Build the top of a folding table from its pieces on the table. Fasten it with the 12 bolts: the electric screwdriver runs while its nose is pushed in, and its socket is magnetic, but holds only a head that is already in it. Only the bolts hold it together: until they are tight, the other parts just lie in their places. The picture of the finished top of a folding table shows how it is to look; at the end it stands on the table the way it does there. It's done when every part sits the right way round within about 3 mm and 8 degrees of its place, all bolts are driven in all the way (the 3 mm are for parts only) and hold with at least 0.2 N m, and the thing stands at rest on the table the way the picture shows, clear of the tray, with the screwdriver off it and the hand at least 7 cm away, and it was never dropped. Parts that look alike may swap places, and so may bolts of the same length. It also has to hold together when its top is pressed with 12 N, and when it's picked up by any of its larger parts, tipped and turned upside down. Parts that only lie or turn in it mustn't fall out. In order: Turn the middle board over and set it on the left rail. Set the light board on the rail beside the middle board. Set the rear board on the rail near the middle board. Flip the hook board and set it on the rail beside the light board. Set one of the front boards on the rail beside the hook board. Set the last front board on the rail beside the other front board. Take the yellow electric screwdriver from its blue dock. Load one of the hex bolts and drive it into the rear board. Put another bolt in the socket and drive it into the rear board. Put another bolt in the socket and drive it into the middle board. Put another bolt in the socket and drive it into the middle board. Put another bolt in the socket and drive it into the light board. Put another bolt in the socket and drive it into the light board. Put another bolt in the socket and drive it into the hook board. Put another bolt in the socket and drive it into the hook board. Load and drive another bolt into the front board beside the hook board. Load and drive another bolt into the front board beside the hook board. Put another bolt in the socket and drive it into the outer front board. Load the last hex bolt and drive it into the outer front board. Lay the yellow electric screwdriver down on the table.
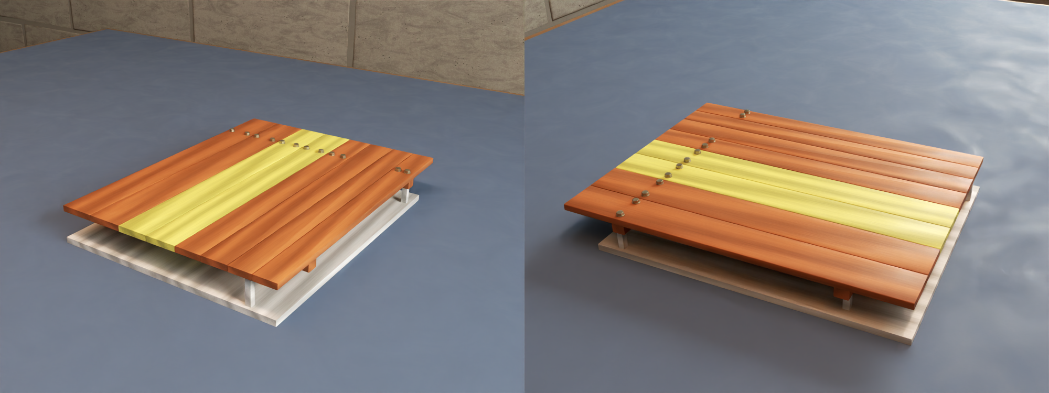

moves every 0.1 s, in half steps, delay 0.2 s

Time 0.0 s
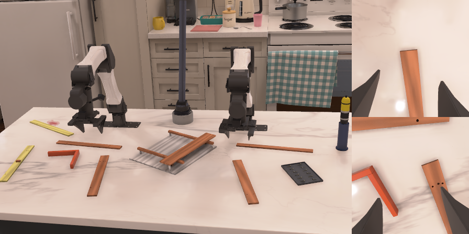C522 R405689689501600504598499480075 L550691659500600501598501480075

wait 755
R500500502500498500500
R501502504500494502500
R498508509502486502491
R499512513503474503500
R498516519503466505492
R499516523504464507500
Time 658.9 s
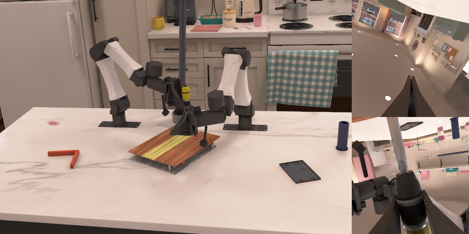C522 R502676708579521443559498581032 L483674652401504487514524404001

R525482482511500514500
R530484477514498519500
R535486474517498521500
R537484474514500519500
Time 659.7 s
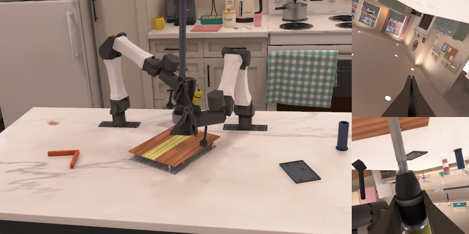C522 R510678702570552451558498581032 L483674652401504487514524404001

R525448474491502488500
R522442477
R523440481486500483500
R523442481486500483500
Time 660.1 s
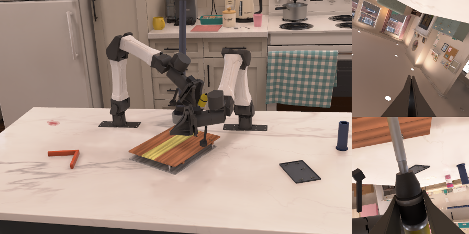C522 R513679699564562455559498581032 L483674652401504487514524404001

hold
hold
hold
hold
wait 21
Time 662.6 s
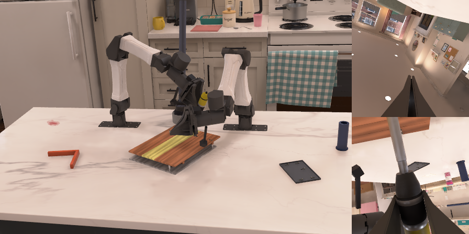C522 R514677699565561455559498581032 L483674652401504487514524404001

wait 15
R517448484
R515442483
R508426472488502482500
R499404457487502478500
R486388435486502472500
R474382418485502468500
R462384410483500467500
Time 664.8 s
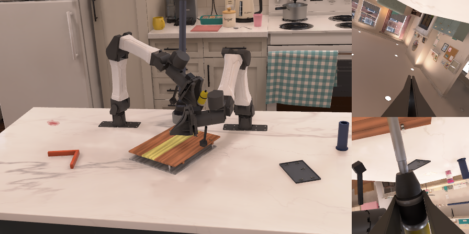C522 R512674697566560455559496581032 L483674652401504487514524404001

R455386412481498467500
R450386419477494468500
R445384424473492469500
R446380428469492472500
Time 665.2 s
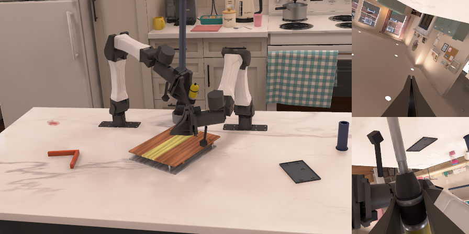C522 R504662682573551453559489580032 L483674652401504487514524404001

R450376427466490473500
R457376421460488474500
R458386417459488478500
R460406418461488482500
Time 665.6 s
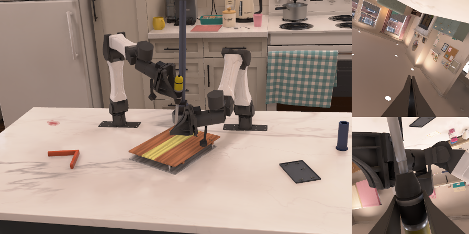C522 R492649669580536453554487583032 L483674652401504487514524404001

R466434427466490485500
R477456448471490490500
R490466471476494493500
R498462490478496494500
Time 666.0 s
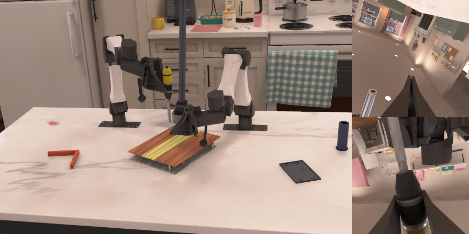C522 R484639654586522454548494587032 L483674652401504487514524404001

hold
R504454499
hold
hold
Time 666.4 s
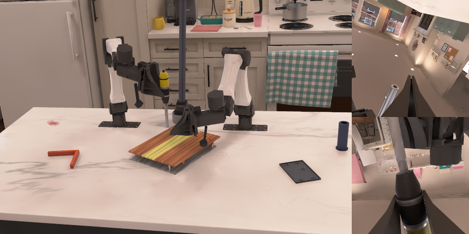C522 R482641651587520455547496588032 L483674652401504487514524404001

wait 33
L497494505
L491494508509500502500
L488492511522500506500
L489492515528502506500
L492492512528502504500
L495490507519502502500
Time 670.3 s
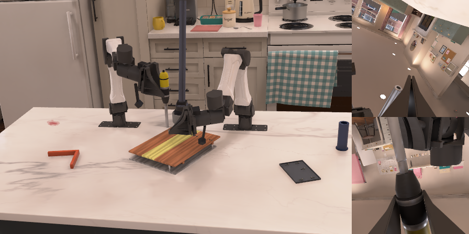C522 R482641651587520455547496588032 L482673654401503487513533407001

L497486505
L499486506
R503454497 L501484506
R503456497 L503482505
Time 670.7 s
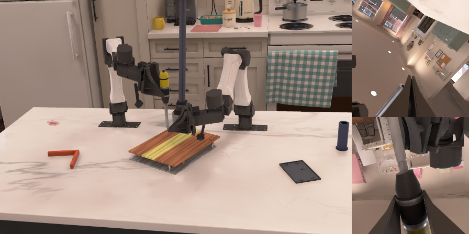C522 R482641651587520455547496588032 L481672655401503488512543411001

R502458498483498496500 L501486506497502503500
R502462500 L495488505
R500466498487498497500 L488488502497500503500
R498468498 L500488498
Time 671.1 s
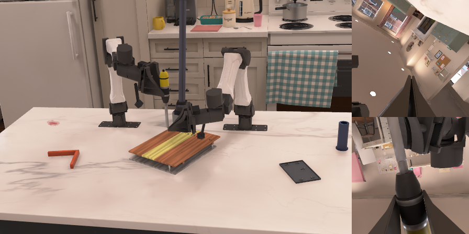C522 R483641650587519455547497588032 L482671655401504488513544411001

R502468500 L508488500495500503500
R502468500487498497500 L503486505
R502470498489498496500 L495486507
R502472498 L497484507495500503500
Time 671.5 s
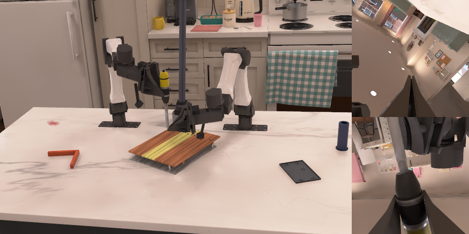C522 R482641650587519455547497588032 L482671655401503488512544411001

L502484508493500504500
R502474498487498499500 L499482506480502502500
L497482503465502499500
R497474495 L498482500456500497500
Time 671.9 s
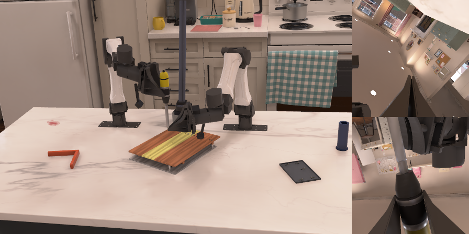C522 R483641651587519455546496588032 L482671656401503487513543411001

L500482502454500497500
R501474496489496498500 L500482502459504499500
R499474496489492498500 L498482500467510501500
R499474496489490498500 L496482501471512500500
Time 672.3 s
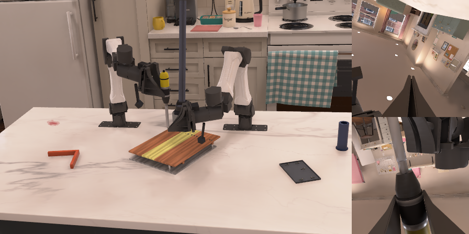C522 R483641651588519456546496589032 L482672656401504486515519403001

R499476496489490496500 L494482501474514501500
R499478496489488496500 L497484495480516502500
R500480498489482498500 L497486495488518501500
R502478498489480498500 L499486494492520500500
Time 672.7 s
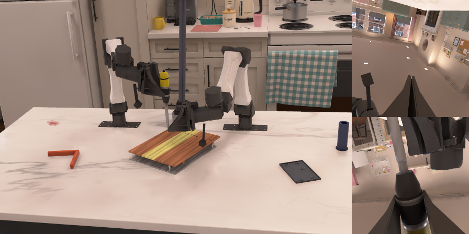C522 R482641651590519461540495591032 L482672655400504491509504401001

R504478499489480498500 L501486496492520502500
R502478500489480496500 L502490498494522501500
R502478500491478496500 L502492500494522501500
R500478500491478498500 L498492502494522499500
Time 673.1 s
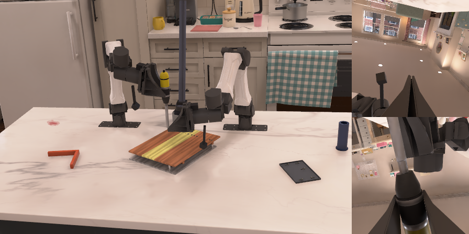C522 R483641651594519472529496596032 L482672655400505503497502400001

R498478502491480498500 L497492503494520501500
R498480500491492498500 L496486501497508503500
R500480498491506496500 L498484498497494503500
R499476496487508497500 L503490495497490503500
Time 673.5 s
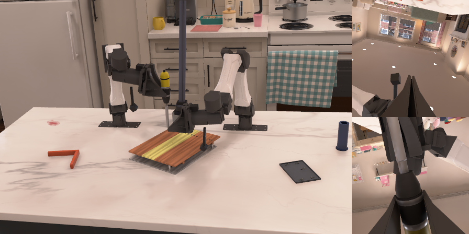C522 R483640652597518484517495598032 L482673655401506516484502401001

R496466499485502497500 L505498497498494500500
R498454500483498496500 L502502502502498500500
R503448503481498496500 L501504504504498499500
R501446504479498496500 L501504504
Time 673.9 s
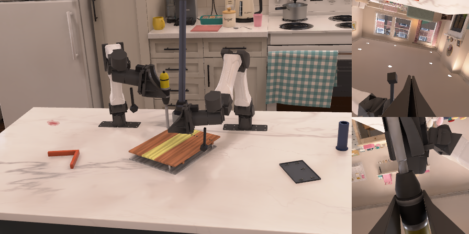C522 R483641651597517481520496598032 L482673654401506511489502401001

L504504501503498497500
L504506501
hold
hold
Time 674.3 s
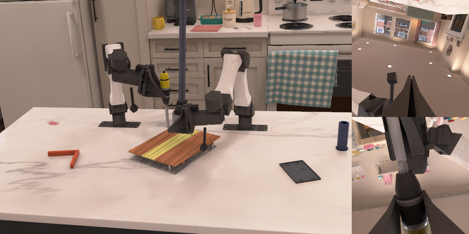C522 R483641651597517481520496598032 L482673654401506511489503401001

R500446502
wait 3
R500448502
R500454502483498496500 L502502500502500500500
R500460502485496495500 L502500500500500500514
R503460503485496495500 L500500500500500500512
hold
hold
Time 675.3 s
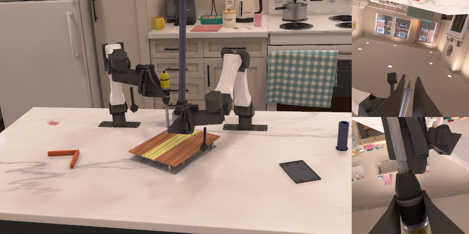C522 R483641651597517481520495598032 L482673655401506511489502401015

hold
hold
hold
hold
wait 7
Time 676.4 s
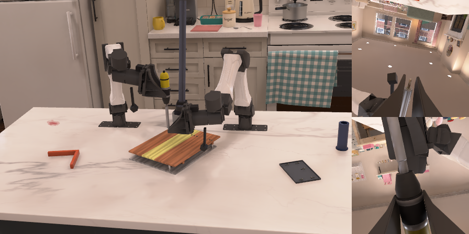C522 R483641651597517481520495598032 L482673654401506511489503401013

hold
hold
hold
hold
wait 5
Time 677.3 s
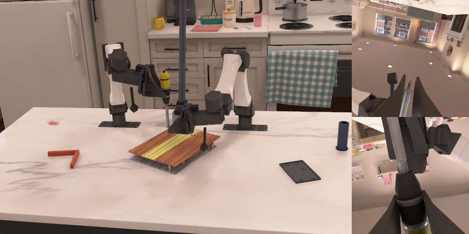C522 R483641651597517481520495598032 L482673654401506511489503401013

hold
hold
hold
hold
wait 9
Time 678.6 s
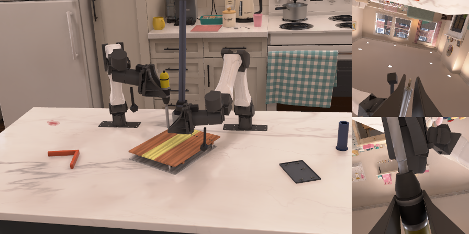C522 R483641651597517481520495598032 L482673654401506511489503401013

hold
hold
hold
hold
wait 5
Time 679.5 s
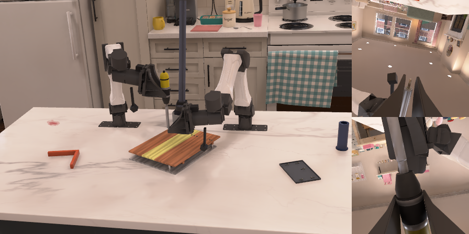C522 R483641651597517481520495598032 L482673654401506511489503401013

hold
hold
hold
hold
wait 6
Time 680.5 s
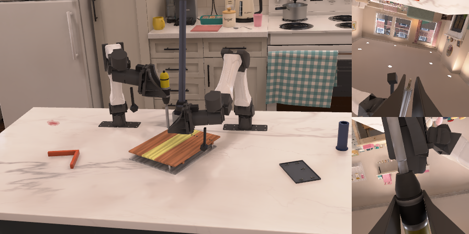C522 R483641651597517481520495598032 L482673654401506511489503401013

hold
hold
hold
hold
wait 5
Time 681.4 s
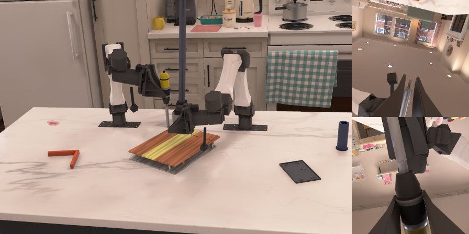C522 R483641651597517481520495598032 L482673654401506511489503401013

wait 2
L502500500
L508502498
R501460504 L516504497
R501458504 L531506491503498497500
R501458504 L541508483507492496503
R501454506 L541504471515484495500
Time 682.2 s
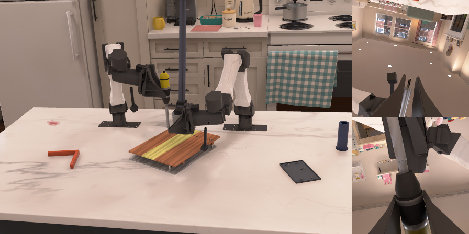C522 R483641651597517481520496598032 L483673654401506511489502401013

R501452506 L535498462521478493496
R499454504 L533496454525474493500
R501454506 L534492448525472495500
R503456505 L533496446525472495500
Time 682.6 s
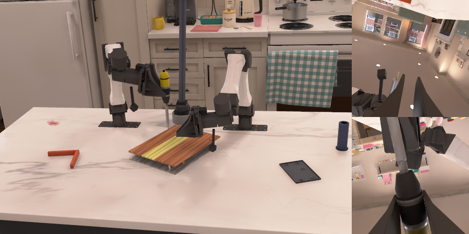C522 R483640651597517481520495598032 L490675650400508504496510401015

R509458506487498499500 L532504448527472494500
R514460509489500498500 L533512452529470494500
R528466515490502500500 L536512456530470496503
R535472521490502500500 L538512459530470498500
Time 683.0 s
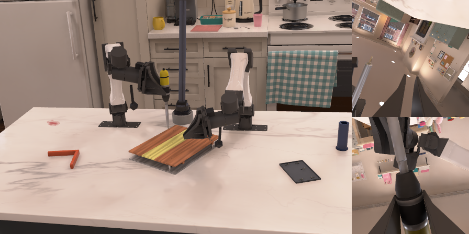C522 R483639652597518481520495598032 L497675639402514486517529406012

R534472525492502500500 L542510458530470498496
R530468524492504500500 L543510460528470498500
R527462523488504501500 L541510461528470498500
R527460523487504499500 L542512465528470498500
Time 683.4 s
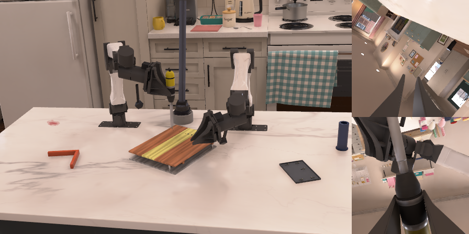C522 R488640654596521479523493597032 L504677632406519472534544417015

R528462527487504499500 L543514464528470498500
R528464527489504498500 L546514466529470500500
R526464525489504498500 L546514466529470500500
R525464523487506497500 L549514469529470500500
